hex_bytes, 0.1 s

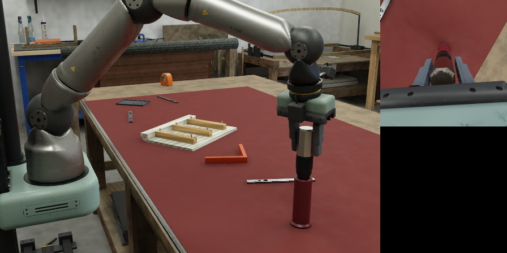R 247 312 912, 12 98 13, 73 0 -68, 41. Base. Camera 496, 0 28 96, 100 2 0

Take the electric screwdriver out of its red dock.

800800800800800800FC8800800800
